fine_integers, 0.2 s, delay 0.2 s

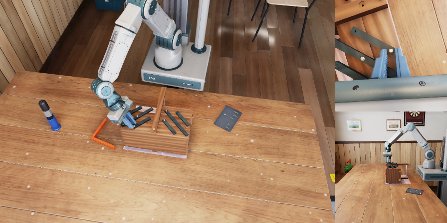R 554 -51 958, 2 44 -90, 99 -15 -5, 13. Base. Camera 1179 246 1937, -59 -13 -80, -22 98 0
55450,-5082,95784,-21195,-17945,-4429,1296,0,0,0

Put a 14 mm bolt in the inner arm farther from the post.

55359,-5101,96671,-21195,-17945,-4428,1296,0,-3,3
